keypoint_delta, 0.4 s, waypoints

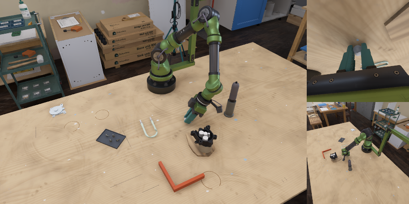R 132 761 761, -45 89 2, -9 -2 -100, 20. Camera 783, -3 65 76, 100 4 0

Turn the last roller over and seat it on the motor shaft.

R466482503559522485561522505
